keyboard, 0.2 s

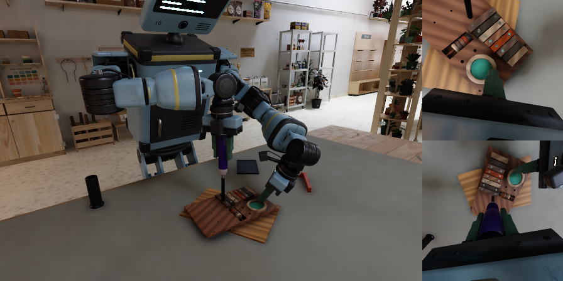R 27 270 677, 0 100 0, 88 0 -48, 34. L 156 428 681, -47 85 25, 47 0 88, 0. Base. Camera 472, -1 31 95, 100 3 0

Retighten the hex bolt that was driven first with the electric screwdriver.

R> d3 f2 x14
